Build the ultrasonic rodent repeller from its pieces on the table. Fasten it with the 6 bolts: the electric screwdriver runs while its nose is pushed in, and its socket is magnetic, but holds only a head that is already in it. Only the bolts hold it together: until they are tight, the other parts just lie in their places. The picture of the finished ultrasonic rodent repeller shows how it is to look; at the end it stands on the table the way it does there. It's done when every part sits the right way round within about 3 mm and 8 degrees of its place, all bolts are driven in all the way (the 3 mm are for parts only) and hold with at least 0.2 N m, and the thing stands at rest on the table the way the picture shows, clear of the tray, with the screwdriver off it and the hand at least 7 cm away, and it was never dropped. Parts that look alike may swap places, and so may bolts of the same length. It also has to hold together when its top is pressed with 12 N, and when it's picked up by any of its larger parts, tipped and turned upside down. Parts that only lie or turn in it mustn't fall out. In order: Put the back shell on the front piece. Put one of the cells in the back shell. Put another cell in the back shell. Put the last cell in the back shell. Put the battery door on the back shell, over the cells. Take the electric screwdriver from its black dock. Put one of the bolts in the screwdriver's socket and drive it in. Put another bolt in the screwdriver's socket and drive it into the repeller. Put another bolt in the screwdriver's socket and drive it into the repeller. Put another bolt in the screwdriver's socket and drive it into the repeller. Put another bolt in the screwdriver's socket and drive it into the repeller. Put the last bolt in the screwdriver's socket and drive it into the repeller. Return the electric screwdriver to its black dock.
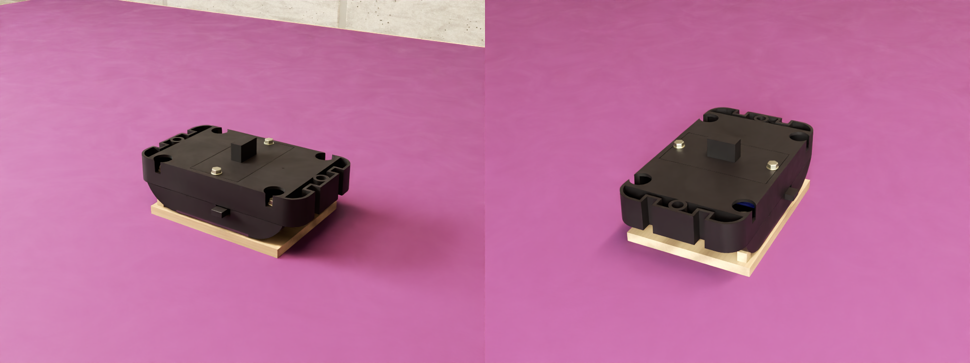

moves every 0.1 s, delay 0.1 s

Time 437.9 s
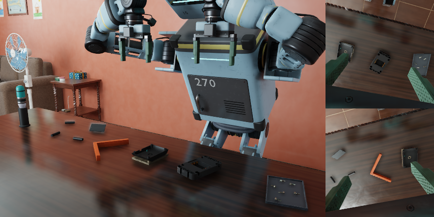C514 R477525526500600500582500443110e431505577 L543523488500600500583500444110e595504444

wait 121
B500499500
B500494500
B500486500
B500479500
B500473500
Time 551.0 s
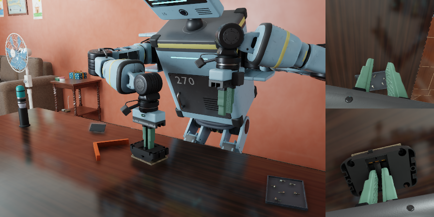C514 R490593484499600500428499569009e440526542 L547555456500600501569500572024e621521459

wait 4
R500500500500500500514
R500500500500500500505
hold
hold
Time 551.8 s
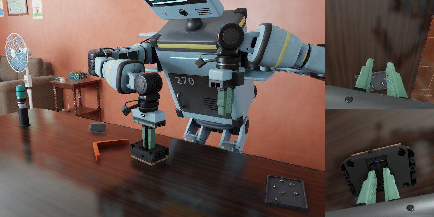C514 R490593484499600500428499569014e441526542 L547555456500600501569500572024e621521459

hold
R500498500
R500494500
R500493500
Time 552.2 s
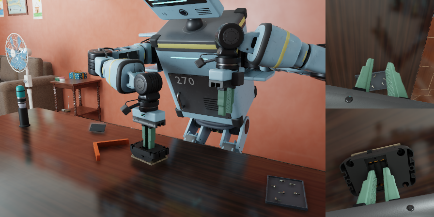C514 R490592484499600500428499569014e441526542 L547556456500600501569500572024e621521459

R500495500
hold
R500499500
R500500500500500500486
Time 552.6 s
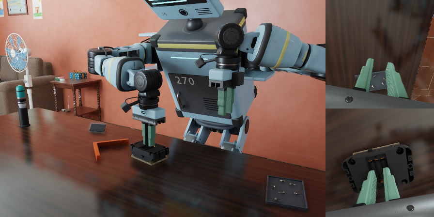C514 R490591484499600500428499569014e440525542 L547555456500600501569500572024e621521459

hold
hold
hold
hold
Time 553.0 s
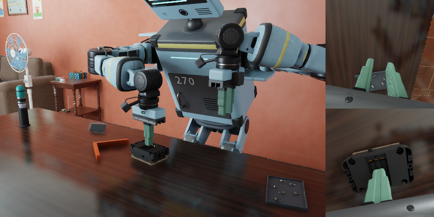C514 R490591484499600500428499569000e440525542 L547555456500600501569500572024e621521459

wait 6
R500501500
R500503500
R500505500
R500504499
R500503500
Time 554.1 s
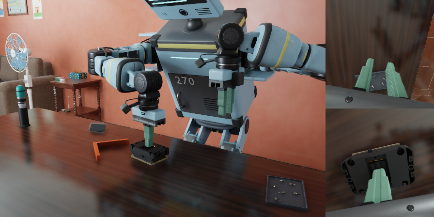C514 R490592484499600500428499569000e440526542 L547555456500600501569500572024e621521459

R500503501
R500503501
R500503500
R500503499
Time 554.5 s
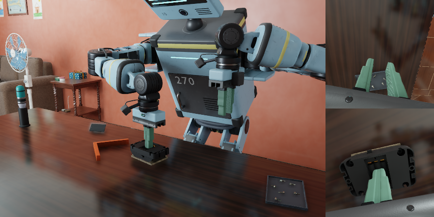C514 R490593484499600500428499569000e440526542 L547555456500600501569500572024e621521459

R500503499
R500500500
hold
hold
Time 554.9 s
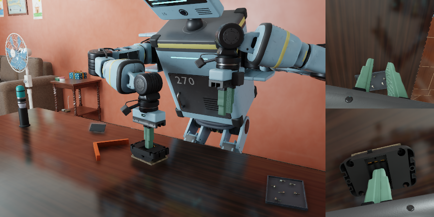C514 R490593484499600500428499569000e441526542 L547556456500600501569500572024e621521459

hold
hold
hold
hold
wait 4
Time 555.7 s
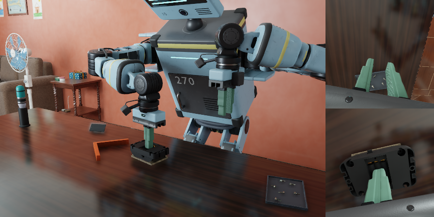C514 R490593484499600500428499569000e441526542 L547555456500600501569500572024e621521459

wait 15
R499497500
R499488500
R496478505500499500540
R486472518500496500540
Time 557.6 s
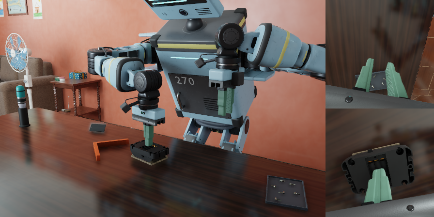C514 R489590484499600500428499569000e440525542 L547556456500600501569500572024e621521459

R476473530500493500540
R468483537500491500540
R467493539500489500540
R466497542501489500540
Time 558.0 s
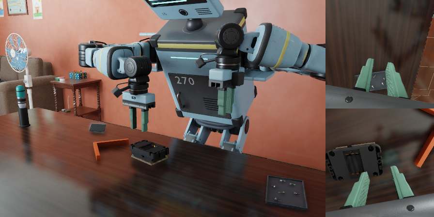C514 R479581497499600500421500561048e429520552 L547555456500600501569500572024e621521459

R466497543501490500533
R465498542501490500500e472496547
R465500542500490500500
R465501541500491500500
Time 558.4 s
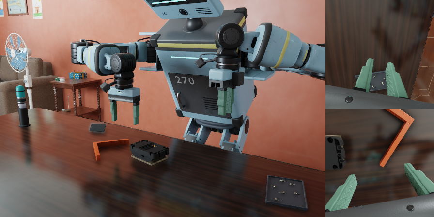C514 R464579515499600500412500548088e416519571 L547555456500600501569500572024e621521459

R465503541501491500500
R465502541501491500500
R466502542501490500500
R466501542500490500500e494498558
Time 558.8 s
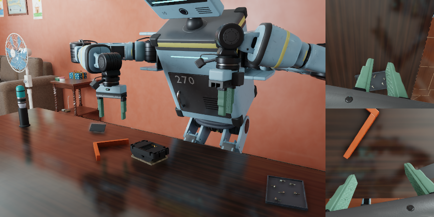C514 R450580534500600500406500535088e408519595 L547556456500600501569500572024e622521459

R467502541500491500500 Le499502499
R467505541501491500500
R470508536501492501500
R479517527501495500500
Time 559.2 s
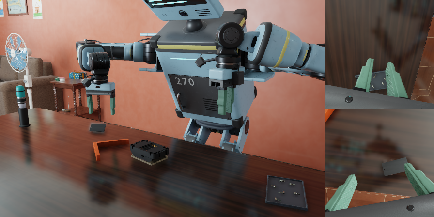C514 R435582551500600500402500521088e407519620 L547555456500600501569500572024e621521459

R488518515
R494516508
R497510504
R499505502
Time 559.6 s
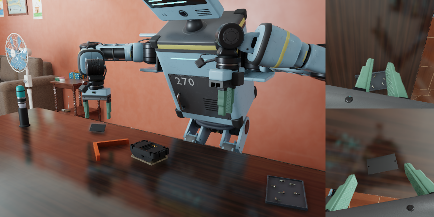C514 R431589558500600500402500519088e410522631 L547555456500600501569500572024e621521459

hold
R500500500
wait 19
R500504500
R499509499
R498515499
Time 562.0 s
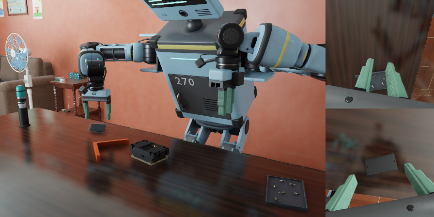C514 R431590558500600500402500519088e410523631 L547555456500600501569500572024e621521459

R498521499
R499521499
R499517500
R500511500
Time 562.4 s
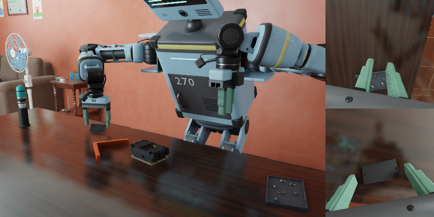C514 R430598557500600500402500519088e409525629 L547555456500600501569500572024e621521459

R500506500
R500504500
hold
R500501500
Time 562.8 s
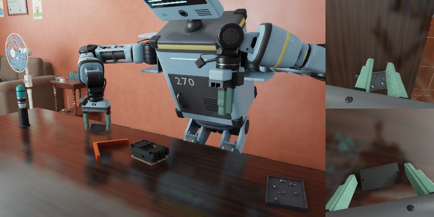C514 R430601558500600500402500519088e409526629 L547555456500600501569500572024e621521459

hold
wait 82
R500500500500500500460
R500500500500500500460
R500500500500500500460
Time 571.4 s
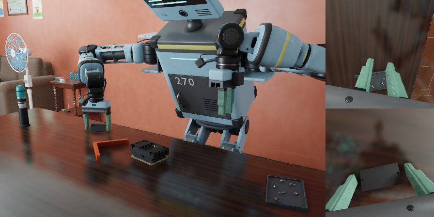C514 R430602558500600500402500519086e409526629 L547555456500600501569500572024e621521459

R500500500500500500460
R500500500500500500490
R500500500500500500490
R500500500500500500490 L499498501500501501500
L493490506502506505500
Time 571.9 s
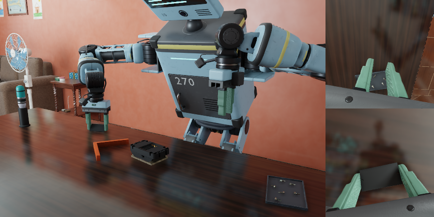C514 R430602558500600500402500519067e409526629 L547555456500600501569500572024e621521459

R500497500 L485479512505512510500
R500487499 L477467518506518516500
R502475498e500490502 L472459523506522520500
R508467494499505497500 L470457523505523522500
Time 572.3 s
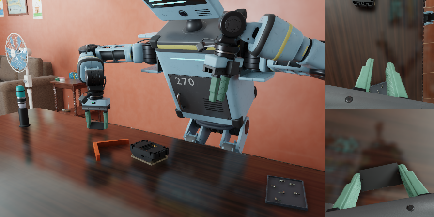C514 R430598557500600500402500519067e409525629 L539545462483598509582509557024e621520458

R513463489497511493500 L469458523505523524500
R519465483496519488500 L470463523503522525500
R524465478495525485500 L470470524501521526500
R528465476496527482500 L470487524499520526500
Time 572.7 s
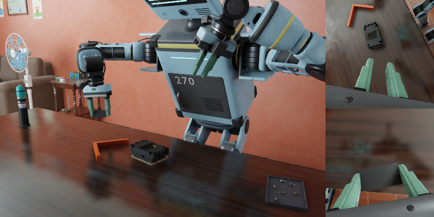C514 R437583552511599494409513539067e409521629 L527527472455586524588538528024e618519458

R529464476497526481500 L470505524498519527500
R530463475499526480500 L471521524496518528500
R530462474501526479500e498490488 L472531524495516529500e512538508
R528460474502525478500 L473536524494514529500
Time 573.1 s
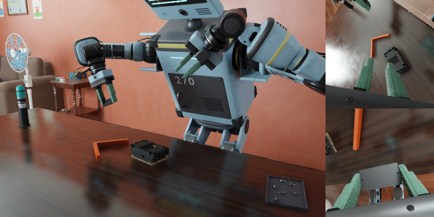C514 R449567541534592481438537569067e408519626 L514531483434565537570571502024e618529458

R528460474503524478500 L474536524494512528500
R528466474505523477500 L479530520494509523500
R529475473506522476500 L485521514495505517500
R533485470507521475500 L490514509497503512500
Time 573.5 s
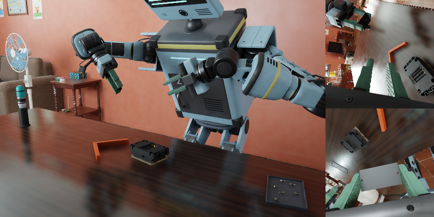C514 R461551529554579470480546587067e407516619 L504544492420541545539591486024e621546462

R536494468508520475500 L494509505498502507500
R538503466509518475500e499507471 L497505501499501503500
R538509466510517474500
R538510465511516473500
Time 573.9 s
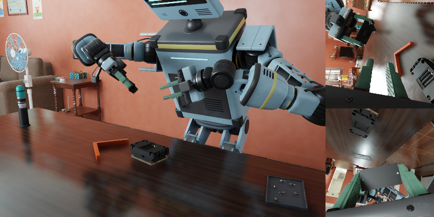C514 R477549515570560462522533592067e407517608 L502547494418534546530594483024e620552465

R536509466512514474500
R529507473510510479500
R522506480507507485500
R514504487504504490500
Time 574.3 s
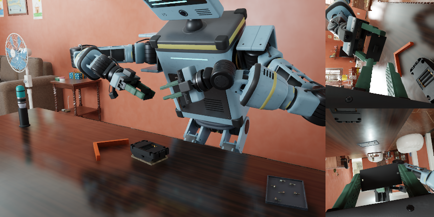C514 R490552503580542456544509589067e408525594 L502547494418534546530594483024e620552465

R509503493503502493500
R504502497
hold
hold
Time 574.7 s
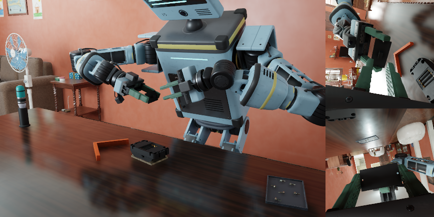C514 R494553499582535455548499587067e409529590 L502547494418534546530594483024e620552465

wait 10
L499501501
L496503504500500501500
L492505507501500501500
L487506509501500501500
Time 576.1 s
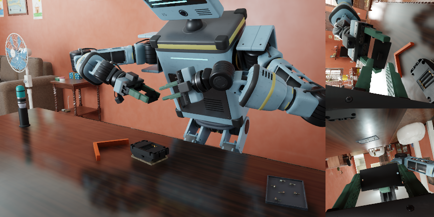C514 R494553499582535455548500588067e409529590 L501548495418534546529594483024e620553465

L484507510501499501500
L486506508
L490504505
L494502503
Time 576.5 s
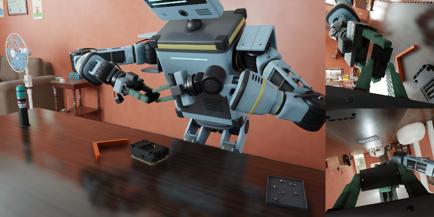C514 R494553499582535455548500588067e409529590 L495551499417532546528595485024e614556464

L496502502
hold
L499500501
hold
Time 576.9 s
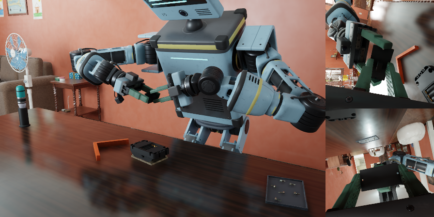C514 R494553499582535455548500588067e409529590 L493552500417532546528595485024e612557464

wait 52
L499500500500500500476
hold
hold
hold
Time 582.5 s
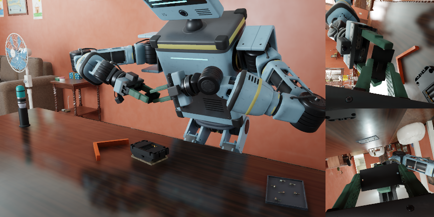C514 R494553499582535455548500588067e409529590 L493551500417532546528595485024e611557464

hold
hold
hold
hold
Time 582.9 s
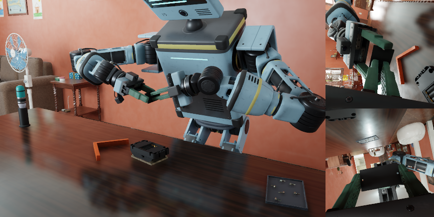C514 R494553499582535455548500588067e409529590 L493551500417532546528595485007e612557464

R500501500500501500521
hold
R500500500500500500500 L500500500
hold
hold
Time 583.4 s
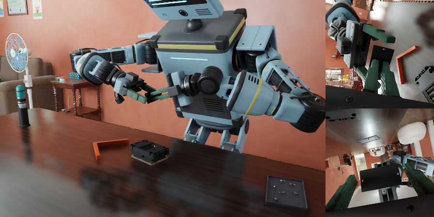C514 R494553499582535454549500587088e409529590 L493551500417532546528595485007e612557464

R488495506 L507498496
R470487515500500500472 L518494490e521490502
R459483522500500503500 L510502498494502494500
R456482524500499507500 L489518514486503483500
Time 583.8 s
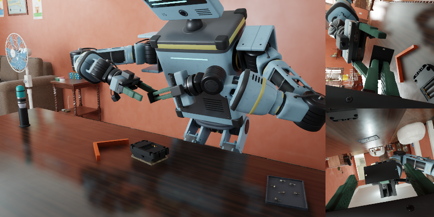C514 R488551502582535454549500587080e408528596 L497550498417532546529595485007e616555465

R453487524500497511500 L474530522481503475500
R452495524500496514500 L472531520479503473500
R453500524501496516500 L480530511479504473500
R454502524501496515500 L489528500480505473500
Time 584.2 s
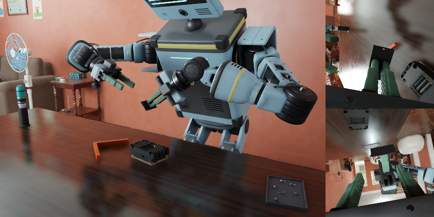C514 R469546513577547457546507589060e407523611 L489561505435566537554575461007e594548459

R451503524501495515500 L499527485481506473500
R450503524501495514500 L507526471481507472500
R451502523501495514500e502492516 L512524463482507472500
R451501523502495514500 L515523462483506472500
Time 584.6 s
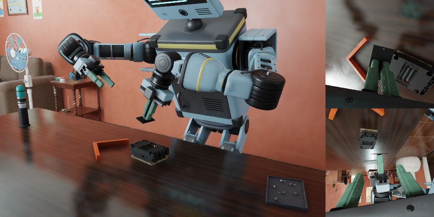C514 R448547523568563462537515592060e407520621 L487573499469594517572535439007e573537458

R450500523502495514500 L512522468487505478500
R449500524502495513500 L504520477494503489500
R451501524502495513500 L498517486498501497500
R451501524502494514500 L496514493
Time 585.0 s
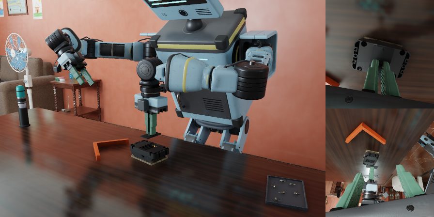C514 R430547533558575467529519594060e408518626 L491581487499600501572501431007e564532460

R451501523503494514500 L496508498
R449501524503494513500e500493501
R449501524503493513500
R448501524503493513500 L500500500
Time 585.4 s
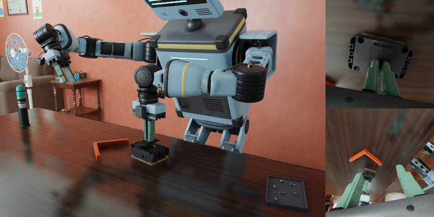C514 R406547545544586475516520597060e409516628 L490586484500600500572500431007e564534461

R447502524504493513500
R448500524504493513500
R449499525504493513500
R450499525505494513500
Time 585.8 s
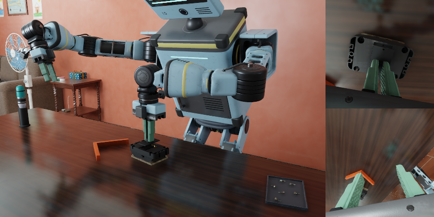C514 R384547556530594484502517599060e409515627 L490586484500600500572500431007e564533461

R449499525505493513500
R449499525505493513500
R450500525505493512500e499491488
R450500525506493512500
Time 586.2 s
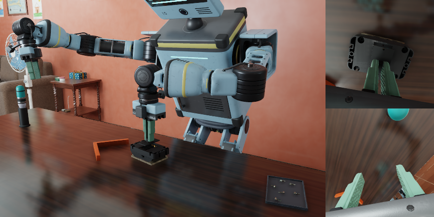C514 R362546567514599492490510599060e408513623 L490586484500600500572500431007e564533461

R457502520505494511500
R468506514504496508500
R479507508
R487507504501499502500
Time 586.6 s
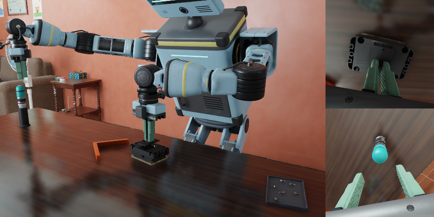C514 R345547577502600499482501598060e408510617 L490586484500600500572500431007e564533461

R493505502
hold
hold
hold
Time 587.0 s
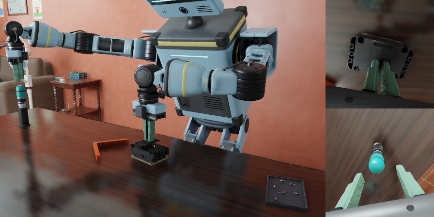C514 R341549578500600500481500598060e407510614 L490586484500600500572500431007e564533461

hold
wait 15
L500502500501500503500
L499504500502500507500
L499504499503500509500
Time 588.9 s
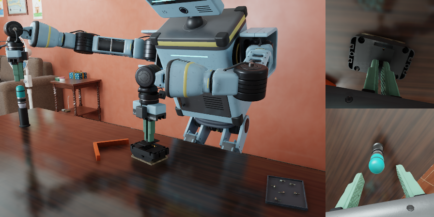C514 R341549578500600500481500598060e407510614 L490587484497600501572503431007e565533461

L499504499502500509500
L499505500501499506500
L500504500
L500503500
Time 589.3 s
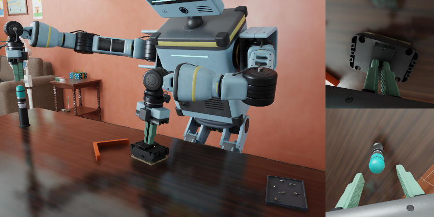C514 R341549578500600500481500598060e407510614 L489588484486599503572512432007e571536460

L500503500
L500503501
L500502501
L500502500
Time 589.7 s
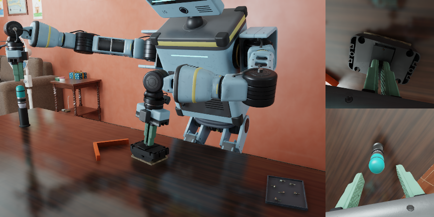C514 R341549578500600500481500598060e407510614 L490590484487599503572512432007e571537460

L500502499
L500502500
L500500500
hold
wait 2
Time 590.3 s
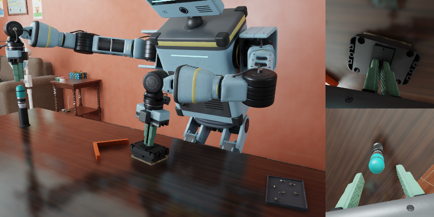C514 R341549578500600500481500598060e407510614 L489590484487599503572512432007e571537460

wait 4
L501500501
L501499501
L502499501
L502500501
L501501501502501498500
